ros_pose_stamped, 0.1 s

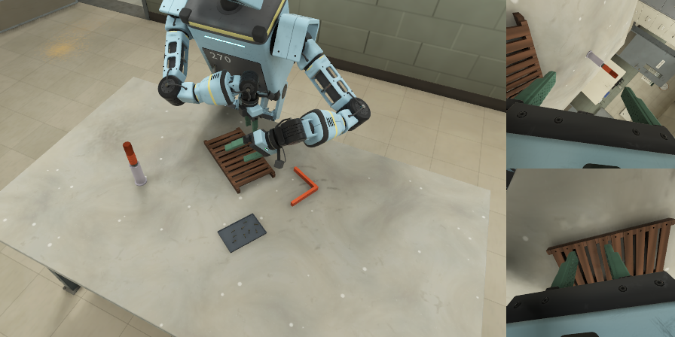R 251 157 108, 4 6 -100, 56 82 7, 46. L 496 228 221, 34 -79 -51, 51 -30 81, 110. Base. Camera 1220 634 1118, -58 -28 -76, -44 90 0
right_pose: {position: {x: 0.2506, y: 0.1567, z: 0.1080}, orientation: {x: 0.296, y: 0.955, z: 0.032, w: 0.009}}
right_gripper: {position: 0.0458}
left_pose: {position: {x: 0.4964, y: 0.2276, z: 0.2210}, orientation: {x: 0.806, y: 0.325, z: 0.015, w: 0.494}}
left_gripper: {position: 0.1097}
base: {forward: 0.0000, left: 0.0000, turn_left: 0.000}

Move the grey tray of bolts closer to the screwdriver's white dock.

right_pose: {position: {x: 0.2505, y: 0.1568, z: 0.1081}, orientation: {x: 0.296, y: 0.955, z: 0.032, w: 0.008}}
left_pose: {position: {x: 0.5249, y: 0.2422, z: 0.1978}, orientation: {x: 0.879, y: 0.240, z: 0.058, w: 0.408}}
base: {forward: 0.0000, left: -0.0001, turn_left: 0.000}
